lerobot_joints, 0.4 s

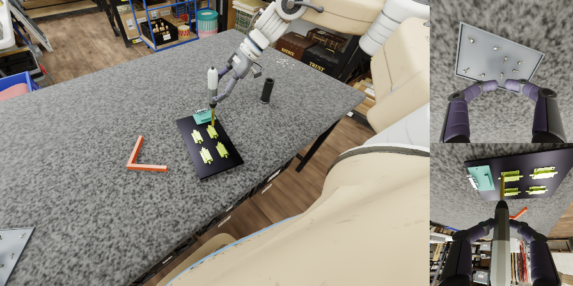R joints 102 65 -94 91 -62 28 -33, 465 -327 177, 25 57 -78, -92 39 -1, 20, tips 0 -18 145, 0 19 146. L joints 96 44 -111 81 -72 6 115, 439 377 24, 1 -1 -100, -98 21 -1, 9, tips 0 13 130, 0 -13 130. Torso joints 428. Base. Head -37 52. Camera 89 -46 530, 49 -37 -79, -60 -80 0
{"right_j1.pos": 102.3, "right_j2.pos": 65.5, "right_j3.pos": -94.2, "right_j4.pos": 90.9, "right_j5.pos": -62.2, "right_j6.pos": 27.7, "right_j7.pos": -32.5, "right_grip.pos": 16, "right_thumb_x.pos": 0.0, "right_thumb_y.pos": -17.8, "right_thumb_z.pos": 145.4, "right_index_x.pos": 0.0, "right_index_y.pos": 18.5, "right_index_z.pos": 145.8, "left_j1.pos": 96.5, "left_j2.pos": 43.9, "left_j3.pos": -110.6, "left_j4.pos": 81.1, "left_j5.pos": -72.4, "left_j6.pos": 5.6, "left_j7.pos": 115.2, "left_grip.pos": 7, "left_thumb_x.pos": 0.0, "left_thumb_y.pos": 13.2, "left_thumb_z.pos": 130.3, "left_index_x.pos": 0.0, "left_index_y.pos": -12.8, "left_index_z.pos": 130.3, "t1.pos": 428.3, "forward.pos": 0.0, "left.pos": 0.0, "turn_left.pos": 0.0, "pan.pos": -37.0, "tilt.pos": 52.0}

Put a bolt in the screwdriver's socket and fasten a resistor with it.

{"right_j1.pos": 102.2, "right_j2.pos": 65.7, "right_j3.pos": -94.0, "right_j4.pos": 91.6, "right_j5.pos": -62.1, "right_j6.pos": 27.5, "right_j7.pos": -32.1, "right_grip.pos": 4, "right_thumb_x.pos": 0.0, "right_thumb_y.pos": 15.9, "right_thumb_z.pos": 126.5, "right_index_x.pos": 0.0, "right_index_y.pos": -26.8, "right_index_z.pos": 116.5, "left_j1.pos": 96.5, "left_j2.pos": 43.9, "left_j3.pos": -110.6, "left_j4.pos": 81.0, "left_j5.pos": -72.4, "left_j6.pos": 5.6, "left_j7.pos": 115.2, "left_grip.pos": 8, "left_thumb_x.pos": 0.0, "left_thumb_y.pos": 12.7, "left_thumb_z.pos": 130.3, "left_index_x.pos": 0.0, "left_index_y.pos": -12.9, "left_index_z.pos": 130.2, "t1.pos": 428.3, "forward.pos": 0.0, "left.pos": 0.3, "turn_left.pos": 0.0, "pan.pos": -37.0, "tilt.pos": 52.0}
